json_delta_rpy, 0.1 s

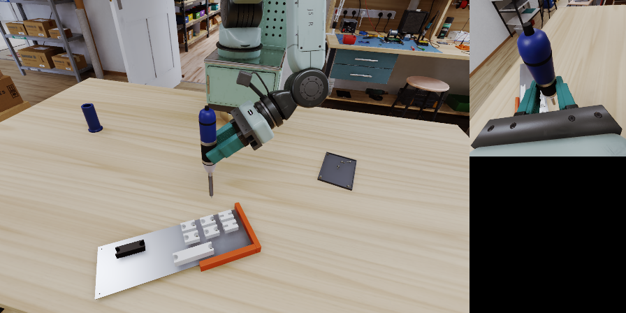R 504 28 942, 42 -74 -52, -87 -49 -1, 32. Camera 897 160 1247, -77 -16 -61, -23 97 3

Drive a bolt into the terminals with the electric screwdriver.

{"arm": {"position": {"x": 17.9, "y": -12.9, "z": 0.4}, "rotation": {"roll": 0.2, "pitch": 0.2, "yaw": -1.8}, "grip": 0.00}}
